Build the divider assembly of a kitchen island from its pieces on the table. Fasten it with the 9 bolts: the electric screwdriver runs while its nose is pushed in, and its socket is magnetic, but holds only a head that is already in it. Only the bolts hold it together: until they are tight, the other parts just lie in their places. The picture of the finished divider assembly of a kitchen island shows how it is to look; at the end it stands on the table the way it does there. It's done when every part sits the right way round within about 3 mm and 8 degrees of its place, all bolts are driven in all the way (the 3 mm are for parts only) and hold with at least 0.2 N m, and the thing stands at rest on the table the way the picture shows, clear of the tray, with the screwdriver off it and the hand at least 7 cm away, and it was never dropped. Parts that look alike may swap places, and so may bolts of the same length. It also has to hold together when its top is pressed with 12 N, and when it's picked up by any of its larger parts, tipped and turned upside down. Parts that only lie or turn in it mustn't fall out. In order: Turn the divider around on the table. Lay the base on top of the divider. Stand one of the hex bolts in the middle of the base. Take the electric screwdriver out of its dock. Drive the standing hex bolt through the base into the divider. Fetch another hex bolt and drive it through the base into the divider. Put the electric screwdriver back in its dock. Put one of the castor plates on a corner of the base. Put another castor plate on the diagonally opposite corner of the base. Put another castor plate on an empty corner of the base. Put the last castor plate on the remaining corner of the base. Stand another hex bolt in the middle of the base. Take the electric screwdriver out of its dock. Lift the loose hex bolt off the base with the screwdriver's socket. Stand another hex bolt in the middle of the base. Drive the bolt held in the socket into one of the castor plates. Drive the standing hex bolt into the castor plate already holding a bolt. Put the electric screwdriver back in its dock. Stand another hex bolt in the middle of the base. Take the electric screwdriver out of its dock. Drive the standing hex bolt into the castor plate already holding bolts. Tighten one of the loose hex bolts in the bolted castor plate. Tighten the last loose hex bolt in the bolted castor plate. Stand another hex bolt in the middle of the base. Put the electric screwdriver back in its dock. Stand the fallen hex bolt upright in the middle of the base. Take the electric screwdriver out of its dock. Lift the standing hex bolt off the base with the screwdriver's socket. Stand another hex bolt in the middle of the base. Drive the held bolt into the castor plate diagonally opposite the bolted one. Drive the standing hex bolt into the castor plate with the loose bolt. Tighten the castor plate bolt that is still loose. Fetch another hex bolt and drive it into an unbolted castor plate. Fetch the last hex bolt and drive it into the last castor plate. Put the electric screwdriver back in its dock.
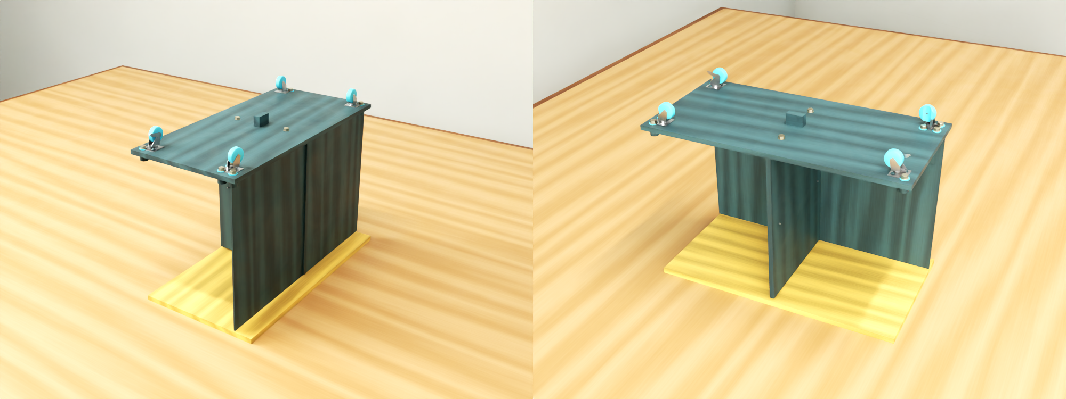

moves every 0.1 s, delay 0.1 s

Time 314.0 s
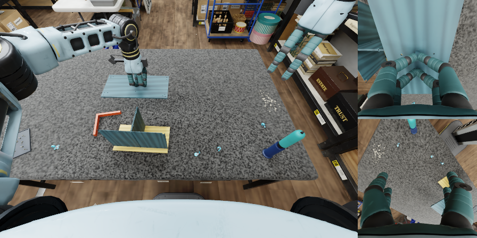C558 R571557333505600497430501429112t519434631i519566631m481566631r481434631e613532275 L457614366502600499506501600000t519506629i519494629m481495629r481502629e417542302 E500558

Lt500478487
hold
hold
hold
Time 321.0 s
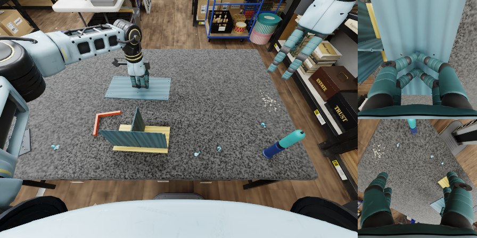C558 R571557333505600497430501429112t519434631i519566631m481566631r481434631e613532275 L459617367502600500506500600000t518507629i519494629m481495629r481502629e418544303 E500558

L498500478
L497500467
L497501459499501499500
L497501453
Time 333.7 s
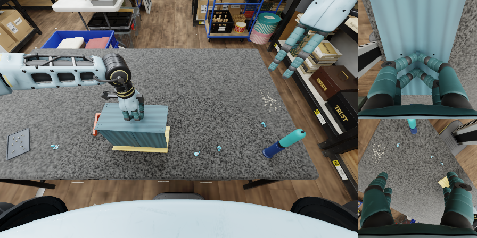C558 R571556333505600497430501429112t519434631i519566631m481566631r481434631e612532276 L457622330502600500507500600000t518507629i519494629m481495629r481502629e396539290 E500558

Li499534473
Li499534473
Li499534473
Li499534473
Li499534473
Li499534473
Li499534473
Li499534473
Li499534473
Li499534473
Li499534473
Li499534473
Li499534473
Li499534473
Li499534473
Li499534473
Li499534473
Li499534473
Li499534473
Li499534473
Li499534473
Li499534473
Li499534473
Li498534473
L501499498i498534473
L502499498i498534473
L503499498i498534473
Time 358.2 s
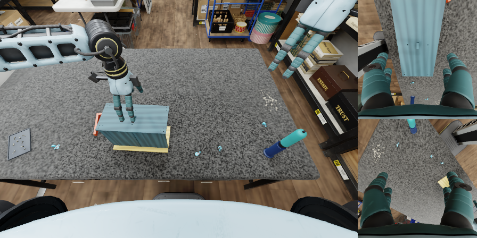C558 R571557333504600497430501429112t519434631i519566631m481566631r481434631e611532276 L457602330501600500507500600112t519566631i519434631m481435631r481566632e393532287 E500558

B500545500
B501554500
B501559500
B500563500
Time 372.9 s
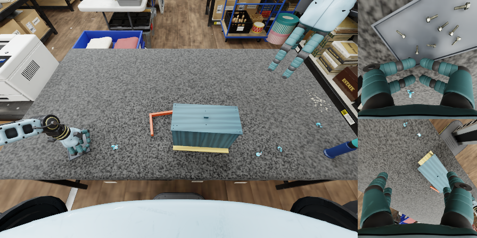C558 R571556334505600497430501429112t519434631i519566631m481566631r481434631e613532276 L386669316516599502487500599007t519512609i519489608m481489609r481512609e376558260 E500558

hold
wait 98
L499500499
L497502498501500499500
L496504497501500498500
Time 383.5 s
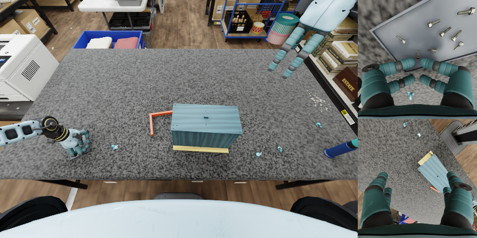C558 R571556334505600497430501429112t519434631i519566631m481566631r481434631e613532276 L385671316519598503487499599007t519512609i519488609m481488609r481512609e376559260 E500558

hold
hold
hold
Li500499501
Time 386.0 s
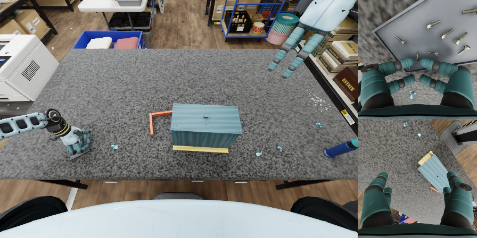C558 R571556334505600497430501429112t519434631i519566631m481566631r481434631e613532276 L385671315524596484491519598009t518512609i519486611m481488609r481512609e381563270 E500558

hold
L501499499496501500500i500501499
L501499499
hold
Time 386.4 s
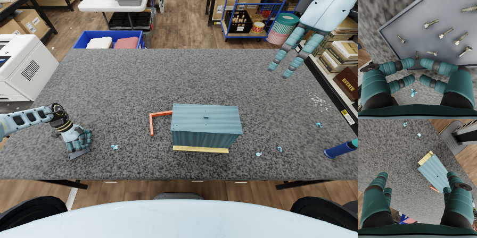C558 R571556333505600497430501429112t519434631i519566631m481566631r481434631e613532276 L385671315525593472493531595008t519512610i519488610m481488609r481512609e385566275 E500558

hold
hold
hold
Lt500501500
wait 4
Lt501500500
hold
hold
hold
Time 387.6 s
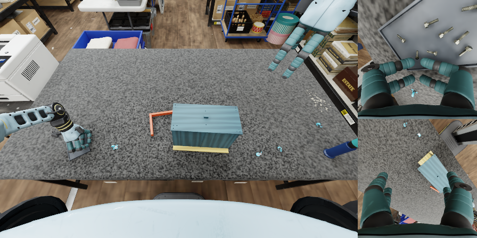C558 R571556333505600497430501429112t519434631i519566631m481566631r481434631e613532276 L385671315525592471494532595008t519512609i519488609m481488609r481512609e385566275 E500558

Lt499500500
hold
hold
hold
hold
hold
hold
hold
hold
hold
hold
hold
hold
hold
hold
hold
hold
hold
hold
hold
hold
hold
hold
hold
hold
L501499498
hold
hold
L500499499
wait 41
Lt500495500i500505500m500505500r500495500
hold
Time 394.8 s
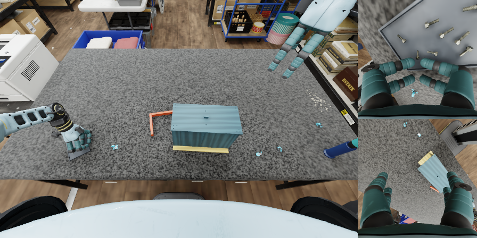C558 R571556333505600497430501429112t519434631i519566631m481566631r481434631e613532276 L385670314525592471494532595008t518512609i519488609m481488609r481512609e385566275 E500558

Lt500495500i500505500m500505500r500495500
Lt500495500i500505500m500505500r500495500
Lt500499499i500502498m500502499r500498499
Lt500498499i500503498m500503498r500497498
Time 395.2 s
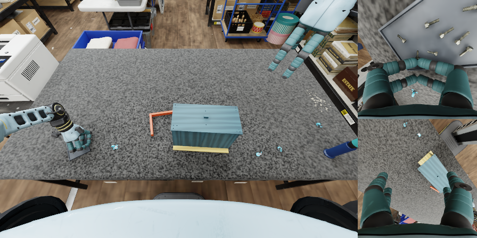C558 R571556333505600497430501429112t519434631i519566631m481566631r481434631e613532276 L385670314525592471494532595000t518507609i519493610m481493609r481507609e385566275 E500558

Li500504497m500503498r500497498
hold
hold
hold
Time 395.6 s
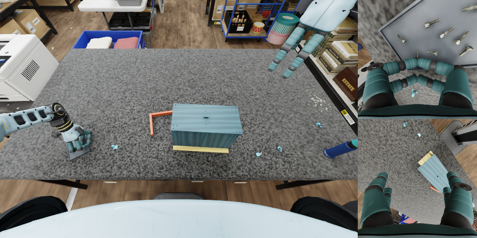C558 R571556333505600497430501429112t519434631i519566631m481566631r481434631e613532276 L385670314525592471494532595000t519507609i519493609m481494609r481506609e385566275 E500558

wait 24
Lt500497499i500504498m500504498r500496498
Lt500496497i500507496m500506496r500494496
hold
L501498498t500496497i500507495
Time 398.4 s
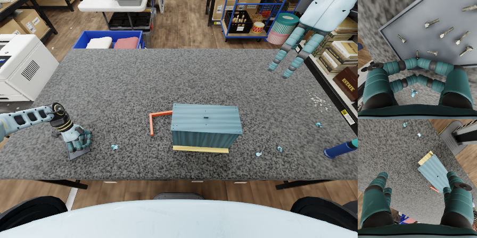C558 R571556333505600497430501429112t519434631i519566631m481566631r481434631e613532276 L385670314525592471494532595000t519507609i519493610m481494609r481506609e385566275 E500558

L501497498
L500495499
L501492499i500506496
L503489500t500497498r500495496
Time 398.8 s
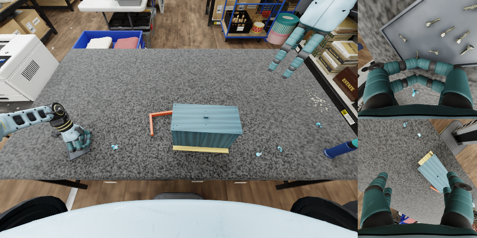C558 R571556333505600497430501429112t519434631i519566631m481566631r481434631e613532276 L385670314524592471494532595000t519506608i519494609m481494609r481506609e385566275 E500558

L507486499i500506496r500494496
L513486500
L517487500
L515491500
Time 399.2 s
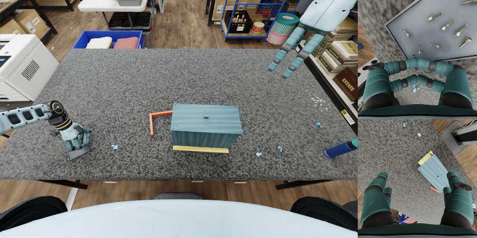C558 R571556333505600497430501429112t519434631i519566631m481566631r481434631e613532276 L387666314524593471494531595000t519506608i519494609m481494609r481506609e383563273 E500558

hold
hold
hold
hold
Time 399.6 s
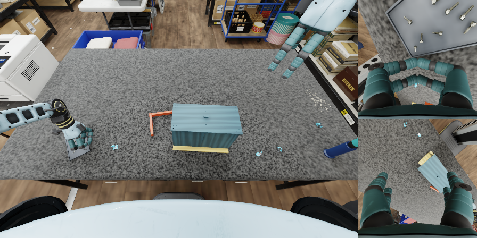C558 R571556333505600497430501429112t519434631i519566631m481566631r481434631e613532276 L390664315524592471494531595000t519506608i519494609m481494609r481506609e382561273 E500558

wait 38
L498502499506499500500i500505496m500505496r500495496
L494507497515497502500t500500499i500501498m500501498r500499498
L491510496523495503500t500505501i500495500m500496500r500505500
L490511496527494503500t500506500i500494500m500494500r500506500
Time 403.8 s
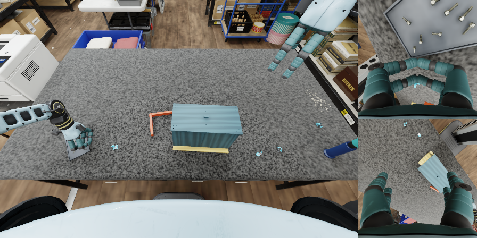C558 R571556333505600497430501429112t519434631i519566631m481566631r481434631e613532276 L390665315524594476493527596000t519506608i519494609m481494609r481506609e381561270 E500558

L493508497523495502500
L496505498515497501500t500503500
hold
hold
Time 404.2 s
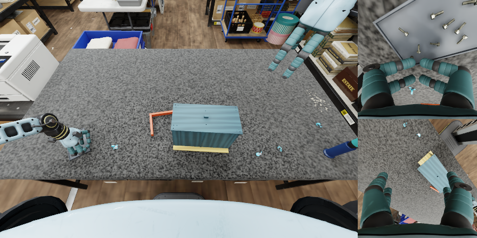C558 R571556334505600497430501429112t519434631i519566631m481566631r481434631e613532276 L387668316522598501487502599007t519512609i519489609m481489609r481511609e376559260 E500558

hold
hold
hold
hold
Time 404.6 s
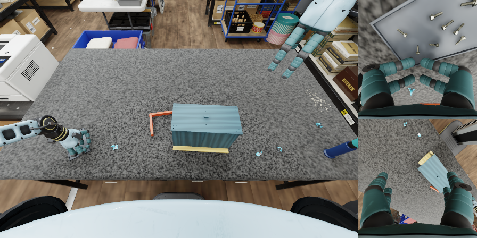C558 R571556334505600497430501429112t519434631i519566631m481566631r481434631e613532276 L387669316522597503487500599008t519512609i519488609m481488609r481512609e375558259 E500558

hold
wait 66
L500499499500500501500
L499501499498500502500
L498503499496500503500
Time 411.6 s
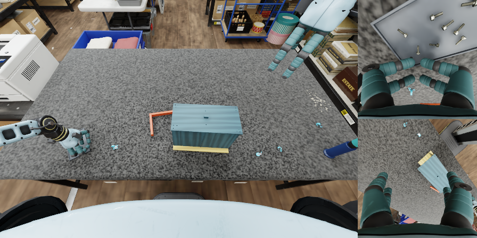C558 R571556334505600497430501429112t519434631i519566631m481566631r481434631e613532276 L387669316522598503487500599008t519512609i519488609m481488609r481512609e375558259 E500558

L497505500495500504500
L497506500495501504500e506502516
L498504500496501503500
hold
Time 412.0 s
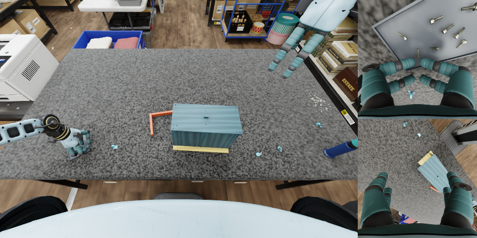C558 R571556334505600497430501429112t519434631i519566631m481566631r481434631e613532276 L386670315519598499487504599008t519512609i519488609m481488609r481512609e377559262 E500558

hold
hold
hold
hold
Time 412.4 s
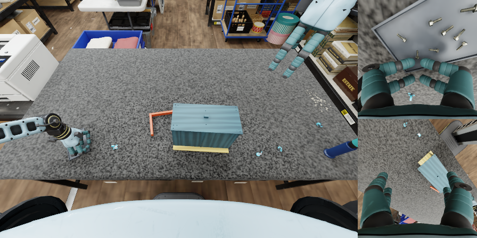C558 R571556334505600497430501429112t519434631i519566631m481566631r481434631e613531276 L385671315517598497487506599008t519512609i519488609m481488609r481512609e377559264 E500558

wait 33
L501500499
hold
hold
hold
hold
hold
hold
hold
hold
hold
hold
hold
hold
hold
hold
hold
hold
hold
hold
hold
hold
hold
hold
hold
hold
hold
hold
hold
hold
Lt500496500i500505500m500505500r500495500
Lt500495500
Li500505500m500505500r500495500
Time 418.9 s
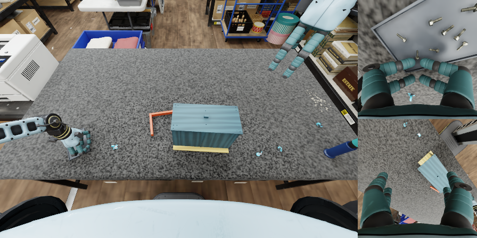C558 R571556334505600497430501429112t519434631i519566631m481566631r481434631e613531276 L386671315517598497487506599005t519511609i519490609m481490609r481510609e377559264 E500558

Lt500495500i500505500m500505500r500495500
Lt500499500i500501499m500501499r500499499
Lt500499499i500503498m500503498r500497498
Lt500498499i500503498m500503498r500497498
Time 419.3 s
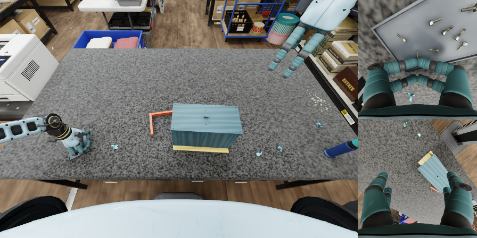C558 R571556334505600497430501429112t519434631i519566631m481566631r481434631e613531276 L386671315517598497487506599000t519507609i519493609m481493609r481507609e377559264 E500558

Lt500498499
hold
hold
hold
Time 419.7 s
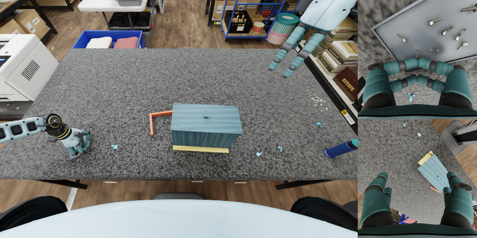C558 R571556334505600497430501429112t519434631i519566631m481566631r481434631e613531276 L386671315517598497487506599000t519507609i519494609m481494609r481506609e377559264 E500558

hold
hold
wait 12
Lt500498498i500504497m500504497r500496497
Lt500496497i500506496m500506496r500494496
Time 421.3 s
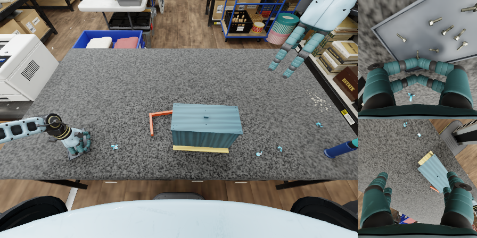C558 R571556334505600497430501429112t519434631i519566631m481566631r481434631e613531276 L386671315517598497487506599000t519507609i519494609m481494609r481506609e377559264 E500558

hold
hold
L501497499
L501494499
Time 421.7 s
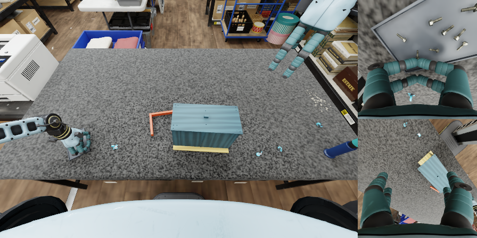C558 R571556334505600497430501429112t519434631i519566631m481566631r481434631e613531276 L386671315517598497487506599000t519506609i519494609m481494609r481506609e377559264 E500558

L502491499
L505489499
L509487500
L514487500
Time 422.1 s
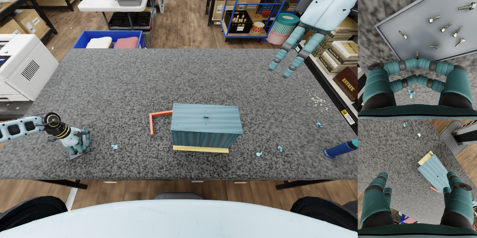C558 R571556334505600497430501429112t519434631i519566631m481566631r481434631e613531276 L386668315517598497487505599000t519506609i519494609m481494609r481506609e377558263 E500558

L517488501
hold
L508496500
hold
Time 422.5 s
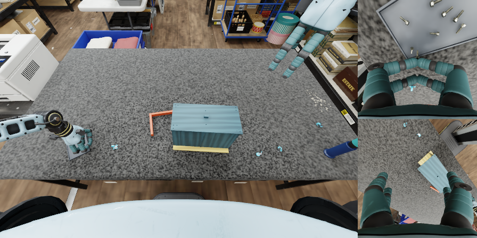C558 R571556334505600497430501429112t519434631i519566631m481566631r481434631e613531276 L390665316517599497487506599000t519506609i519494609m481494609r481506609e376556261 E500558

hold
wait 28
L502498499
L507492500
L514484500
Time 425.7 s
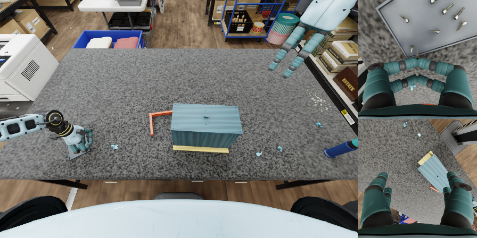C558 R571556334505600497430501429112t519434631i519566631m481566631r481434631e613531276 L391665316517598497487506599000t519506609i519494609m481494609r481506609e376556261 E500558

L524472501
L533462501
L540455502
L544451503
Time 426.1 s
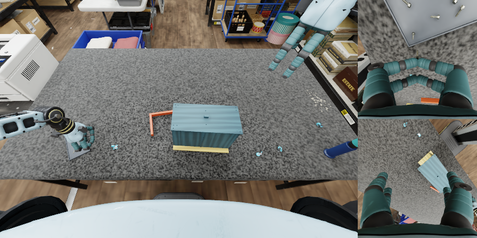C558 R571556334505600497430501429112t519434631i519566631m481566631r481434631e613531276 L397658316517599497487505599000t519506609i519494609m481494609r481506609e375554259 E500558

L546450504
L548451504
L551453503
L554456502e505489517
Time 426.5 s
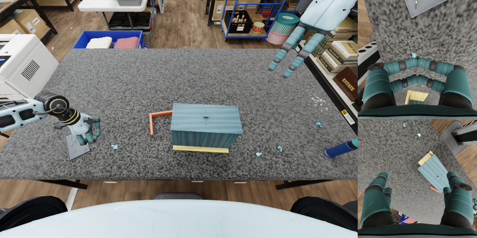C558 R571556334505600497430501429112t519434631i519566631m481566631r481434631e613531276 L411642318517599497487505599000t519506609i519494609m481494609r481506609e374551257 E500558

L556460503500501498500
L558464504500501497500
L561471505501502495500
L564475505501502493500
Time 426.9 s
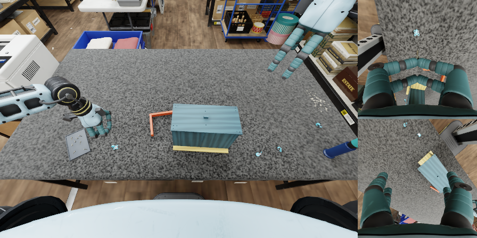C558 R571557334505600497430501429112t519434631i519566631m481566631r481434631e613532276 L428630319517598497488505599000t519506609i519494609m481494609r481506609e376549262 E500558

L566480505502503491500e518493535
Re499501501 L568484506502503491500
L569489507502503491500e526495540
Re498503502 L569493507502503491500
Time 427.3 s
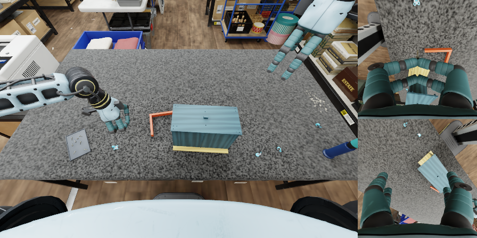C558 R571557334505600497429501429112t519434631i519566631m481566631r481434631e613532276 L449624322524597498491504599000t519506609i519494609m481494609r481506609e381548273 E500558

L570493506502504491500e532497539
L570493505502504490500
L570492505502503490500
L570493505502503490500
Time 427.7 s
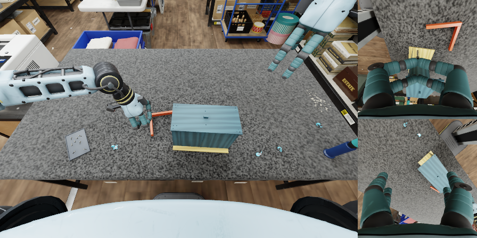C558 R571556333505600497430501429112t519434631i519566631m481566631r481434631e613531276 L472620324533595499495503600000t519506609i519494609m481494609r481506609e390546285 E500558

L571493505502503491500
L571493505502503491500e545504530
L571493505502503491500
L571492504502503490500
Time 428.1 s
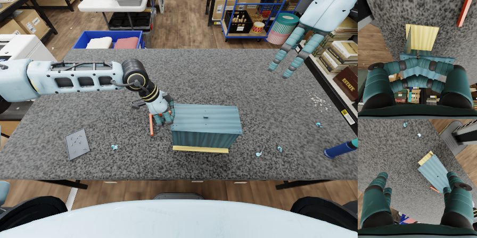C558 R571556333505600497430501429112t519434631i519566631m481566631r481434631e613531276 L494618326541591499499502600000t519506609i519494609m481494609r481506609e403547296 E500558

L570493504502503490500
L569494504501503490500
L564494505501502491500
L557495505501502492500
